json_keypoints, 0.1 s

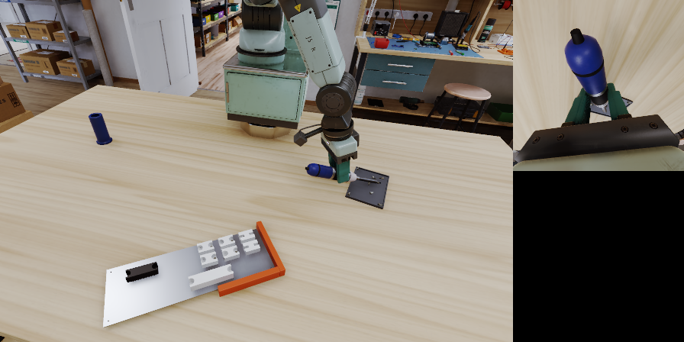R 309 255 822, -11 23 -97, -90 -43 0, 32. Camera 897 161 1247, -77 -16 -61, -23 97 3
{"arm": {"points": [322.1, 227.1, 937.7, 332.2, 266.6, 821.8, 285.0, 243.8, 821.8]}}

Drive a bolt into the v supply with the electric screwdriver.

{"arm": {"points": [321.2, 228.2, 933.7, 316.8, 260.7, 817.8, 298.5, 251.8, 817.8]}}
